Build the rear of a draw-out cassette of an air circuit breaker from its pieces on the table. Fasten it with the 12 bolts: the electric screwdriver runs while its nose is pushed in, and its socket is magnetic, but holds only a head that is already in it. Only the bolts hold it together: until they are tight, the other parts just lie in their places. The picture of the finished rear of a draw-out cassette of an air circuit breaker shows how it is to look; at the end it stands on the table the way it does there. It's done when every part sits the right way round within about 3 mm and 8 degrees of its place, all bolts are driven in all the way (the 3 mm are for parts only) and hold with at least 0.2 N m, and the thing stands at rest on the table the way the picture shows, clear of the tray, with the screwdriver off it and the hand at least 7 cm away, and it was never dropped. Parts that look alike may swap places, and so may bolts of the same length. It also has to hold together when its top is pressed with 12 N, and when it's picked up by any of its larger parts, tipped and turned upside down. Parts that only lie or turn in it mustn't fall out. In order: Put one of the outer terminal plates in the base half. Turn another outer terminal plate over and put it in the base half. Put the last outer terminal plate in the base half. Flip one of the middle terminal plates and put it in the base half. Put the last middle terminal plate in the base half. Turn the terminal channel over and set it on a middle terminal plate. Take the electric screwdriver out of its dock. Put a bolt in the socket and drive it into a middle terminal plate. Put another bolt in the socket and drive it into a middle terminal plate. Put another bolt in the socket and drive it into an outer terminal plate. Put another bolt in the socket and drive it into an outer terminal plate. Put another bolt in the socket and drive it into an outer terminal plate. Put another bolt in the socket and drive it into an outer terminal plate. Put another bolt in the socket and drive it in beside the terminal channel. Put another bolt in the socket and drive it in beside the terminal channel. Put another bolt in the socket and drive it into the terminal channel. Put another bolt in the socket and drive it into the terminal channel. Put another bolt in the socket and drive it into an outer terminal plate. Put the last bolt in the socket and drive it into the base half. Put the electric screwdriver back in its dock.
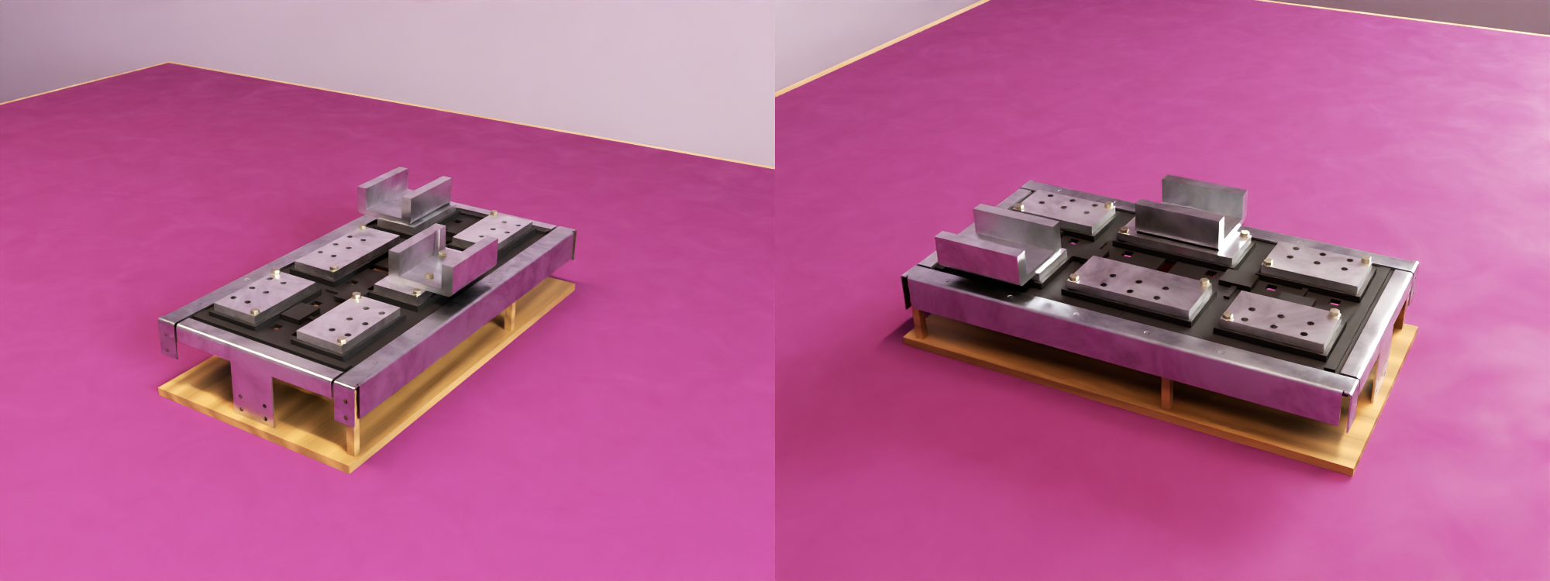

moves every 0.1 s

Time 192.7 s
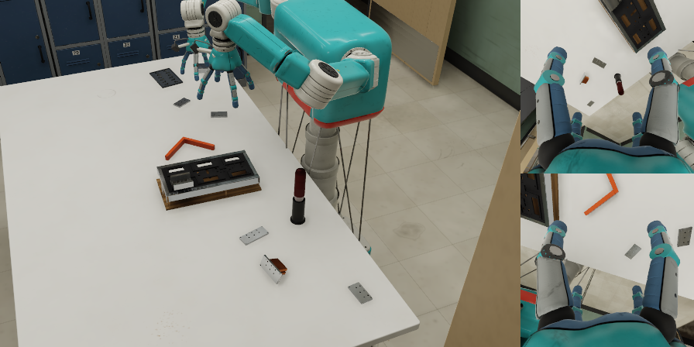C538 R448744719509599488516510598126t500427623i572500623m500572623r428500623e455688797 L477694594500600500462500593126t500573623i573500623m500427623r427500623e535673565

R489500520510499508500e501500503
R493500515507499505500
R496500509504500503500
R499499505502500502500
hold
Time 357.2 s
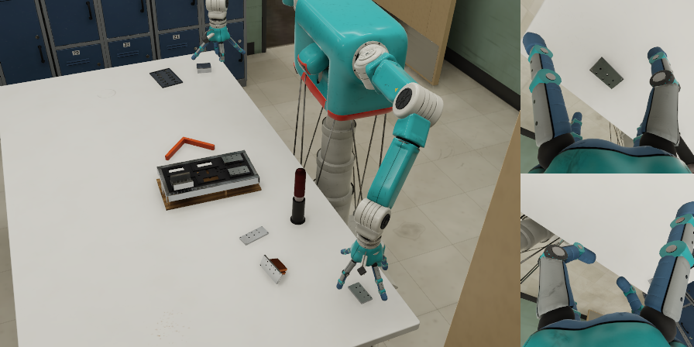C538 R462744744500600500472500596044t500471611i596500609m500529611r407500611e481682814 L569789516500600500411500454126t500573623i592500612m500427623r408500612e597684559

hold
hold
hold
hold
hold
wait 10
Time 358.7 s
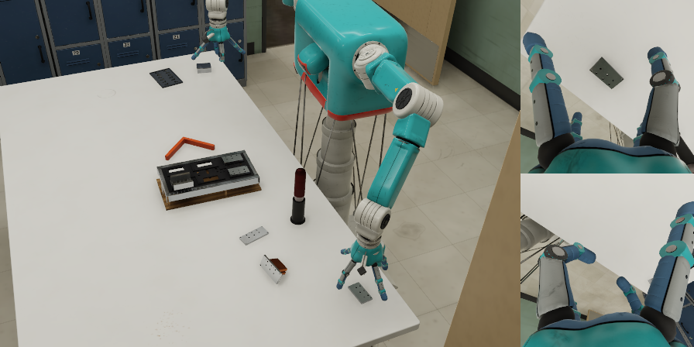C538 R462744744500600500471500596044t500471611i596500609m500529611r407500611e481682814 L569789516500600500411500454126t500573623i592500612m500427623r408500612e597684559

hold
hold
hold
hold
hold
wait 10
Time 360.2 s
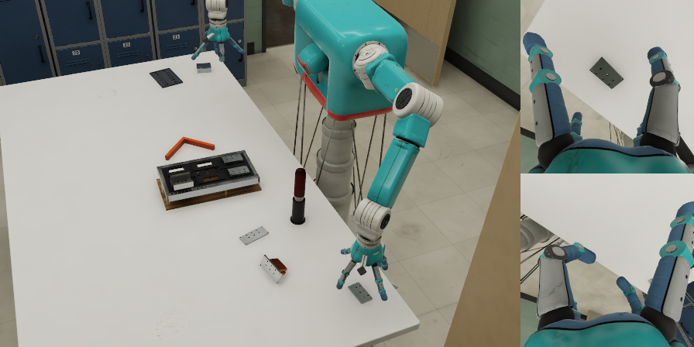C538 R462744744500600500472500596044t500471611i596500609m500529611r407500611e481682814 L569789516500600500411500454126t500573623i592500612m500427623r408500612e597684559

Lt500497500m500503500
L501499501t500494502m500508503
L501500501t500485504i502500499m500521505r498500499
L501502501t500475504i499500500m500537504r501500500
L501504500t500471502i496500503m500544499r504500503
L501506500t500474498i495500504m500540493r505500504
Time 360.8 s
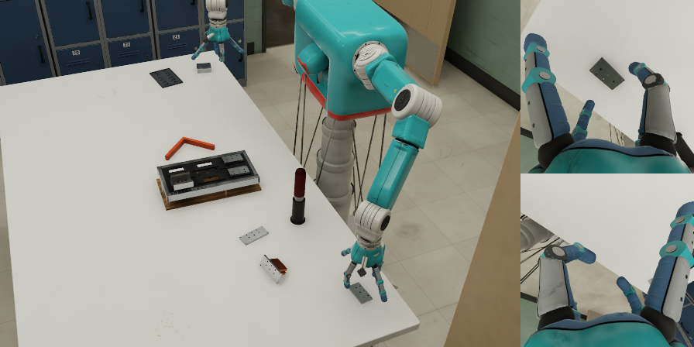C538 R462744744500600500471500596044t500471611i596500609m500529611r407500611e481682814 L569791516500600500411500454062t500543627i590500614m500468627r410500614e596685559

L501507501t500481495i494500504m500527490r506500504
L501507502t500479489i494500504m500520485r506500504
L501506502t500507494i507500495m500485490r493500495
L500507501t500505491m500480494
L501508501t500501493m500485497
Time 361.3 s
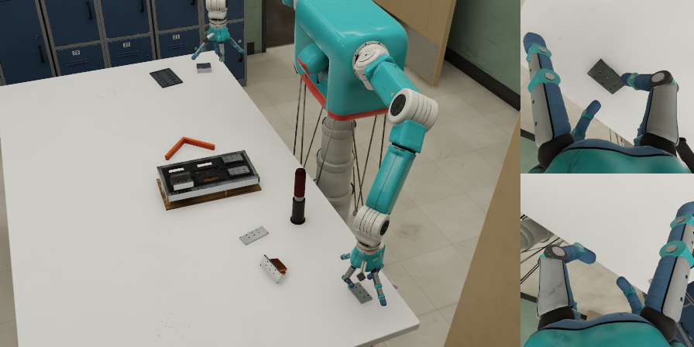C538 R462744744500600500471500596044t500471611i596500609m500529611r407500611e481682814 L569795516500600500411500454046t500533616i592500612m500474613r408500612e594687558

L501510500t500497494m500493498
L500512500i503500497r497500497
L501513500
L501513501i503500497r497500497
L501511501t500500499
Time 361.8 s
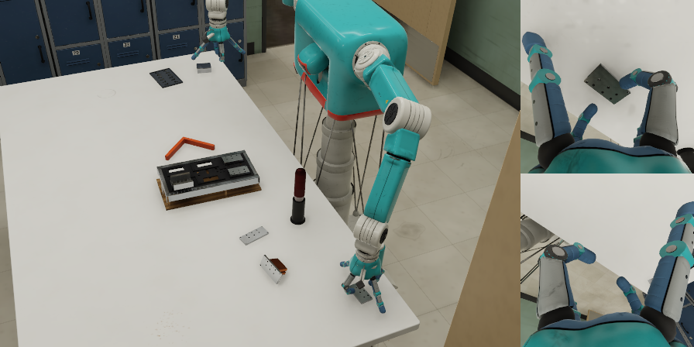C538 R462744744500600500471500596044t500471611i596500609m500529611r407500611e481682814 L569803517500600500411500454046t500530612i592500612m500470611r408500612e591692557

L500510500r495500495
L500507499
L500506500
L501503500r497500497
L501502500r497500497
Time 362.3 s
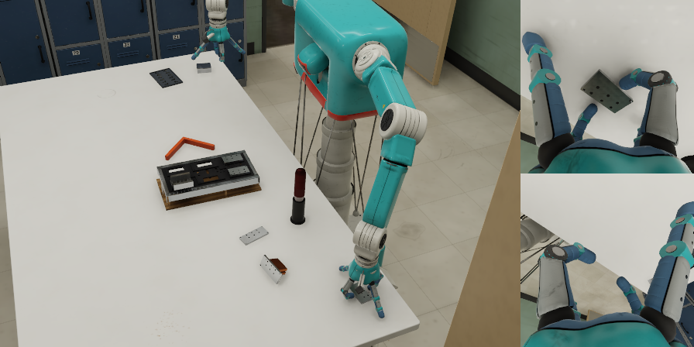C538 R462744744500600500472500596044t500471611i596500609m500529611r407500611e481682814 L569807516500600500411500454046t500530611i592500612m500470611r407500611e589696557

hold
hold
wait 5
L500499501
hold
L500501500
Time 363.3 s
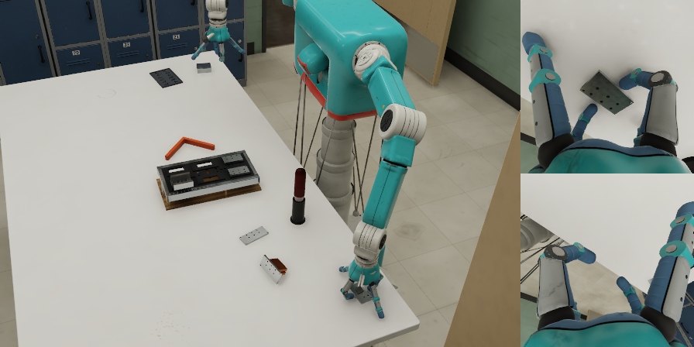C538 R462744744500600500471500596044t500471611i596500609m500529611r407500611e481682814 L569807516500600500411500454046t500530611i592500612m500470611r407500612e589696557

L500502500
L501502500i503500497r495500496
Lt500501501i504500496r496500497
Lt500499500i503500497m500504499r498500498
Lt500497499i501500499m500507498r502500501
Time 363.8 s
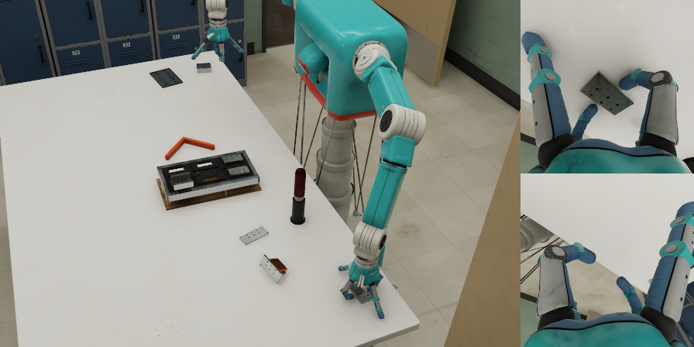C538 R462744744500600500471500596044t500471611i596500609m500529611r407500611e481682814 L569808516500600499411500454044t500529611i592500612m500472610r405500610e589697557

Lt500495499i497500502m500509497r505500504
Lt500497499i495500504m500505499r505500504
Lt500503501i503500497m500494502r499500499
Lt500504502m500492503r498500498
Lt500496502i505500495m500501503
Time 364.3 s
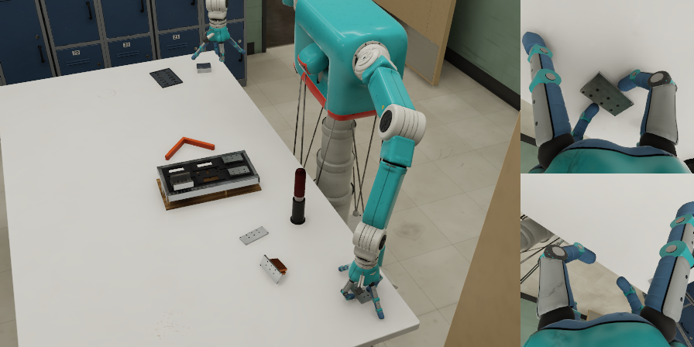C538 R462744744500600500471500596044t500471611i596500609m500529611r407500611e481682814 L569808516500600499411500454041t500528610i592500612m500473610r404500609e589697557

Li504500496
Lt500494501m500504501
Lt500501500m500505500
L501502501m500502500
Lt500494497i503500498m500511495r502500502
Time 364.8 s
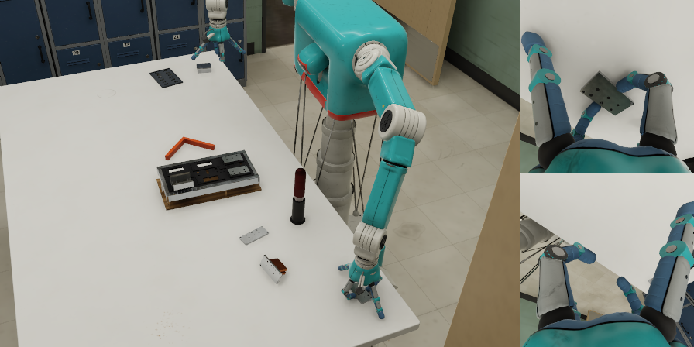C538 R462744744500600500471500596044t500471611i596500609m500529611r407500611e481682814 L569808516500600499411500454034t500525610i593500612m500477610r404500608e589697557

L500501501t500486492i500500499m500519488r503500503
Lt500481488i497500502m500525481r505500504
Li495500504r505500504
Lt500481488i495500504m500526480r505500504
Li495500504r505500504
Li495500504r505500504e508505500
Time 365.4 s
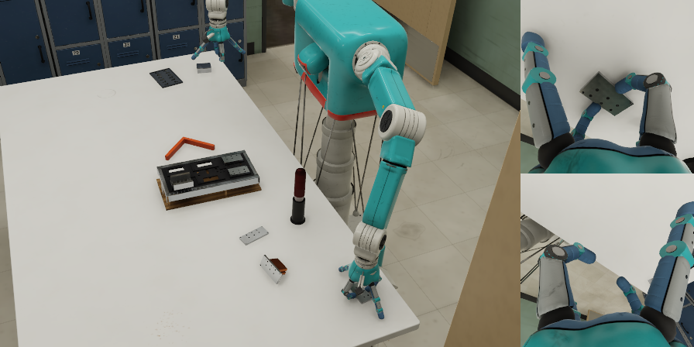C538 R462744744500600500471500596044t500471611i596500609m500529611r407500611e481682814 L569808516500600499411499454031t500522610i592500612m500478610r407500611e589697557

Li495500504r505500504
Lt500482488
Lm500526480r505500504
L501500501t500483488i495500504
L501499501i494500504m500525481
L501497501t500483489r505500504
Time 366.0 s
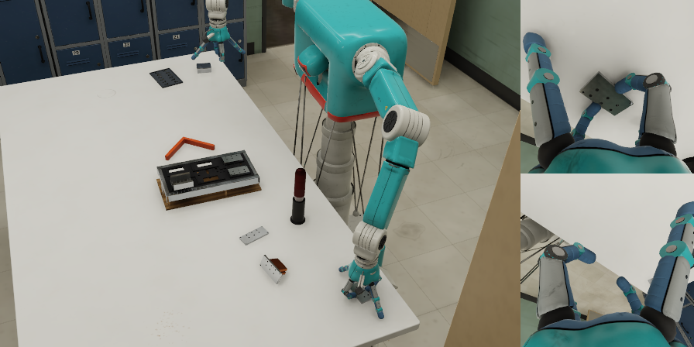C538 R462744744500600500472500596044t500471611i596500609m500529611r407500611e481683814 L569808516500600499411500454031t500522611i591500613m500478610r408500612e591698557

L501495501t500484489i494500505m500525482r505500504
L501492500m500524482r505500504
L501490500i494500504m500524483r506500504
L500489501i495500503r505500504
L500489501m500523483
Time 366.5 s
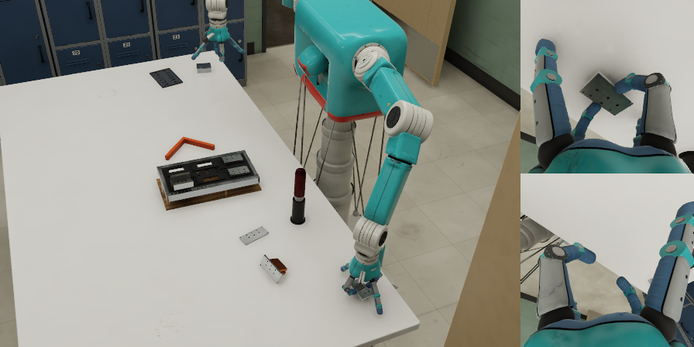C538 R462744744500600500472500596044t500471611i596500609m500529611r407500611e481683814 L569804517500600499411500454031t500522611i583500618m500478611r415500617e592695557

L500491500t500485490i496500502r504500502
L501493500i496500502m500523484r502500501
hold
Li497500502r503500501
L500498500i497500501m500522484
Lr503500502
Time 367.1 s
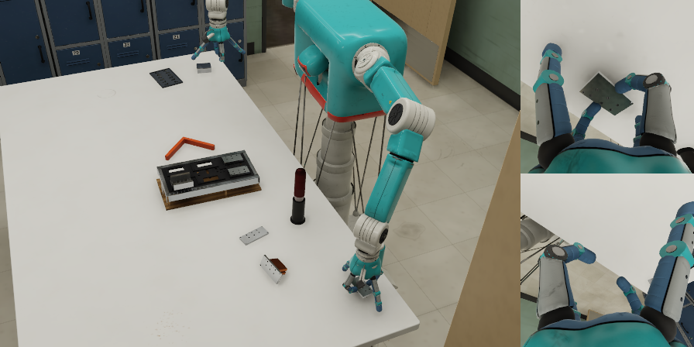C538 R462744744500600500471500596044t500471611i596500609m500529611r407500611e481683814 L569802517500600500411500454031t500522611i577500621m500478611r421500620e594693558

Li499500500r504500502
Li498500501
Lr501500500
Lr501500500
Lr501500500
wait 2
L500494500
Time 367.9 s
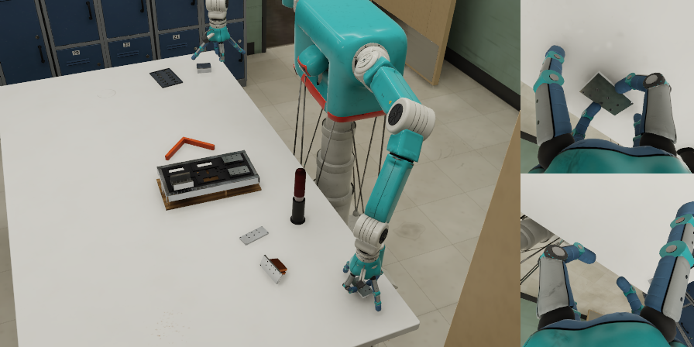C538 R462744744500600500471500596044t500471611i596500609m500529611r407500611e481683814 L569802517500600500411500454031t500522611i575500622m500478611r425500622e593693558

L499489501
L497481505500501500500
L494475511
L489469518500502500500
L484466523500502500500
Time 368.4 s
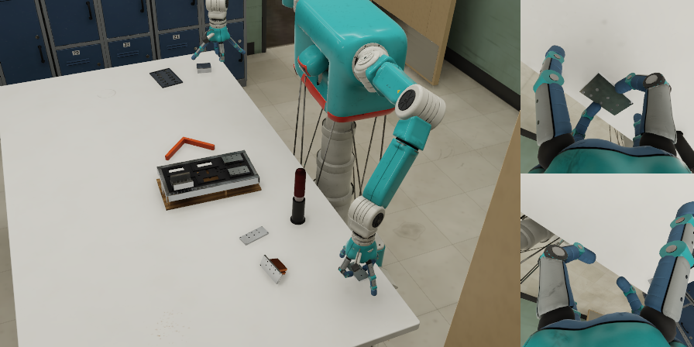C538 R462744744500600500471500596044t500471611i596500609m500529611r407500611e481683814 L565790523500600499410500456031t500522611i575500622m500478611r425500622e599685559

L482464526500502500500
L480464528500502500500
L479465528501503500500
L479465528501503500500
L479466529500502500500
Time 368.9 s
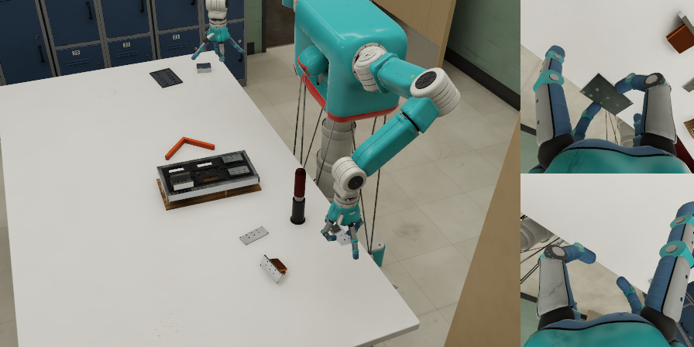C538 R462744744500600500472500596044t500471611i596500609m500529611r407500611e481683814 L554771538500600499408500460031t500522611i575500622m500478611r425500622e607677564

L479467530500502500500
L479466530501503500500
L479465529501503500500
L479467530500503500500
L479470532500502500500t500486490
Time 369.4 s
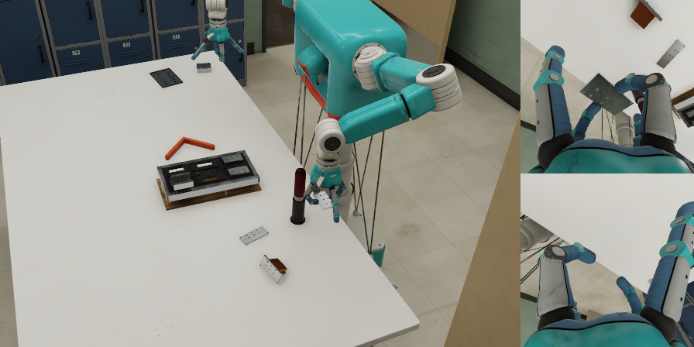C538 R462744744500600500472500596044t500471611i596500609m500529611r407500611e481683814 L542754554500600499407500465031t500522611i575500622m500478611r425500622e610674565

L477476534501503500500
L475482535501503500500
L473488537500503500500t500485490
L473492539500503500500
L473494540501504500500
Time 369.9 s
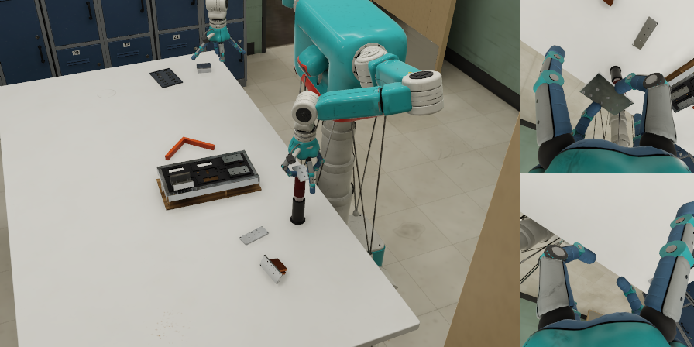C538 R462744744500600500472500596044t500471611i596500609m500529611r407500611e481683814 L528747575500600500405500470031t500522611i575500622m500478611r425500622e599676562

L473494539501504500500e463503493
L472495539500503500500
L470495540500503500500
L471495541500504500500
L472493541500504501500e453501505
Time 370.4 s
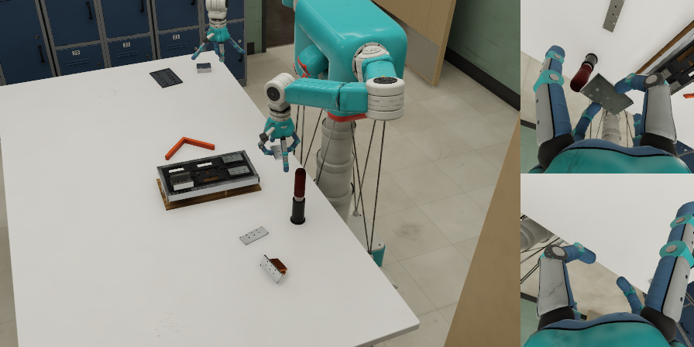C538 R462744744500600500472500596044t500471611i596500609m500529611r407500611e481683814 L512745597500600500403500477030t500522611i575500622m500478611r425500622e576679560

L475494537500503501500
L479495532501502500500
L485496523501502500500
L490496515
L496497507
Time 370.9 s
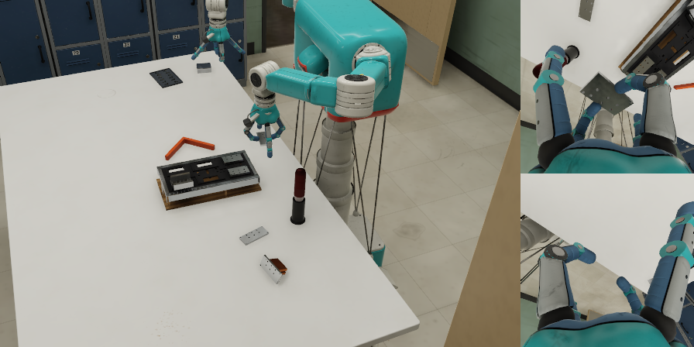C538 R462744744500600500472500596044t500471611i596500609m500529611r407500611e481683814 L503744610500600500402500480030t500522611i575500622m500478611r425500622e558679564

hold
L501498500
hold
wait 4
R501498502 L499498502 B500500493
R503498507500501500500 L495498505499502500500 B500500480
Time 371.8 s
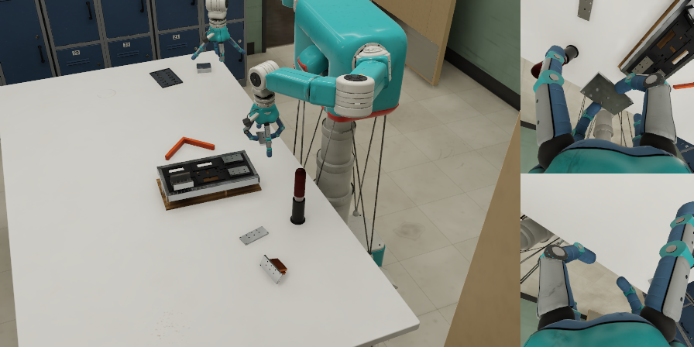C538 R463744745500600500472500596044t500471611i596500609m500529611r407500611e482683815 L503744610500600501402500480030t500522611i575500622m500478611r425500622e557679564

R507498516500504500500 L488498511499505500500 B500500463
R511499524500506500500 L483497516500506500500 B500499450
R511499524500506500500 L482497518500506500500 B500497441
R509499520500505500500 L485498517500505500500 B500496433
R509498517500504500500 L490498516500504500500e484498512 B500493430
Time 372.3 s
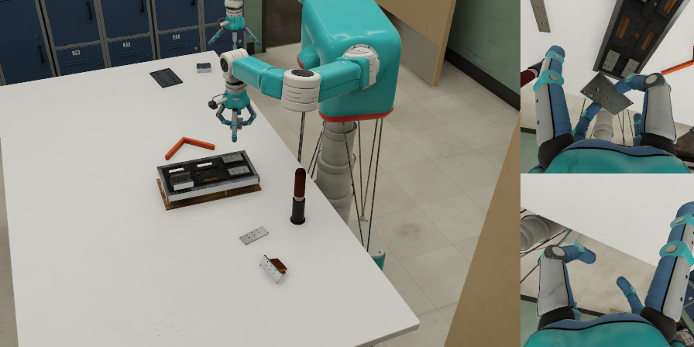C538 R479744772499600500500500600044t500471611i596500609m500529611r407500611e514681835 L480744632500600500400500509030t500522611i575500622m500478611r425500622e521681574

R507498513 L494498513 B500491433
R502499507 L499499507t500486491 B500489437
R498499502500499500500 L503499501500499501500 B501486445
R493498498500498500500 L505498496500498501500 B502484457
R489498493500496500500 L508498490500496500500 B502483470
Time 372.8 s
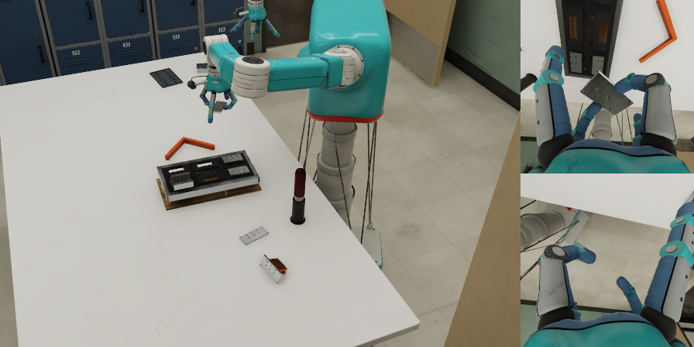C538 R496744792500600500522500598044t500471611i596500609m500529611r407500611e547681843 L467744655500600500405500531030t500522611i575500622m500478610r425500622e493680588

R485498489500495500500 L510498484500494500500 B502481486
R483498486500494500500 L512498481500494500500
R487498488500495500500 L511498484500495500500
R492499492500496500500 L508498489500497500500
R495499496 L504498494500498500500
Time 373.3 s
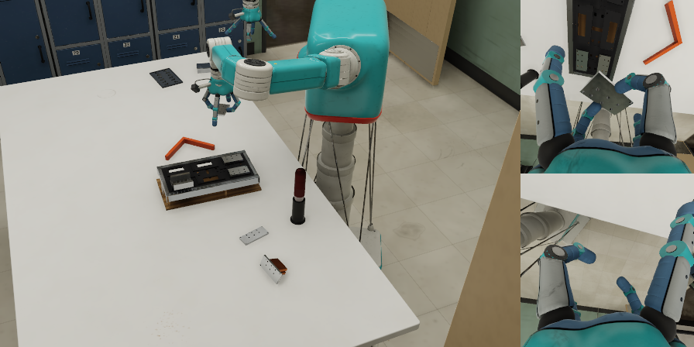C538 R491744788500600500515500599044t500471611i596500609m500529611r407500611e541683840 L470744649500600500403500524030t500522611i575500622m500479610r425500622e496679583

R497499498 L502499497
R500498499 Lm500521485
L502498500
R501498500
hold
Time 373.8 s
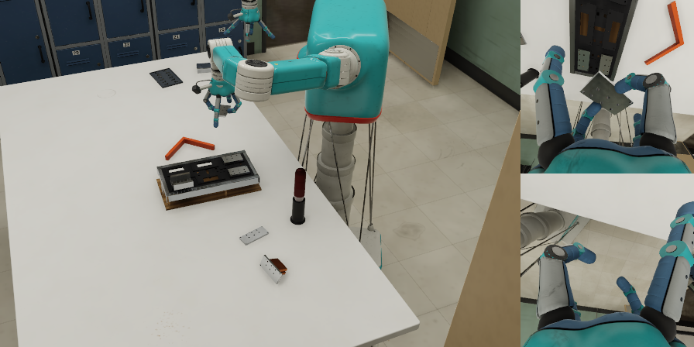C538 R490744787500600500514500599044t500471611i596500609m500529611r407500611e540683840 L471744649500600500403500523030t500522611i575500622m500478610r425500622e496679582

B500500500
L501498500
hold
L501499499
hold
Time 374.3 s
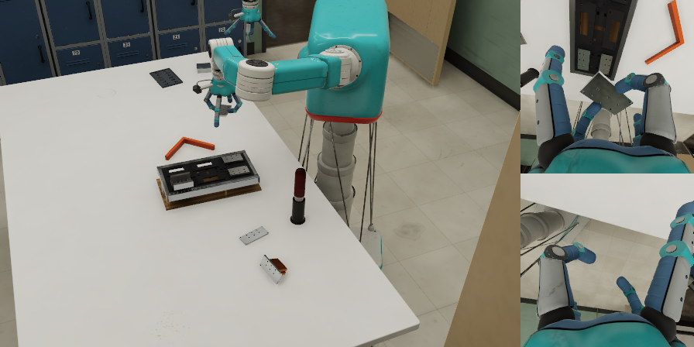C538 R490744788500600500515500599044t500471611i596500609m500529611r407500611e540683840 L471744649500600500403500524030t500522611i575500622m500478610r425500622e497679582

R500499499
hold
hold
hold
R501498500
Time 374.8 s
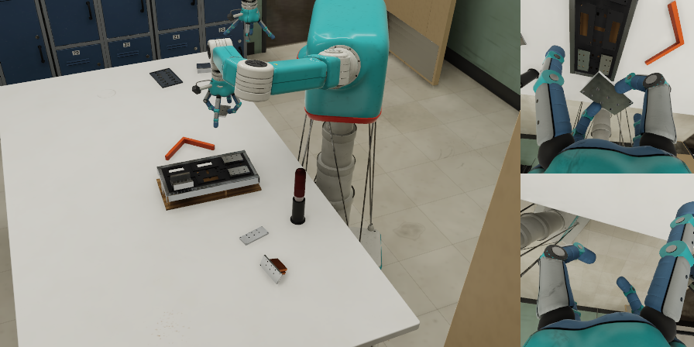C538 R490744787500600500515500599044t500471611i596500609m500529611r407500611e540683840 L471744649500600500403500524030t500522611i575500622m500478610r425500622e496679582

hold
hold
hold
hold
hold
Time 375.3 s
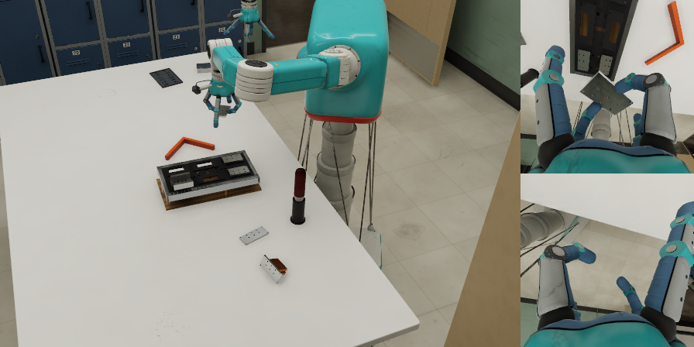C538 R490744787500600500515500599044t500471611i596500609m500529611r407500611e540683840 L471744648500600500403500523030t500522611i575500622m500478610r425500622e496679582

R502498501
hold
hold
hold
hold
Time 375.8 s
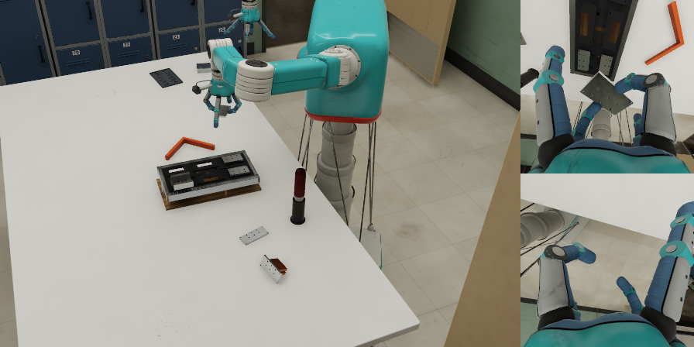C538 R490744788500600500514500599044t500471611i596500609m500529611r407500611e540683840 L471744648500600500403500523030t500522611i575500622m500478610r425500622e496679582

hold
hold
hold
hold
hold
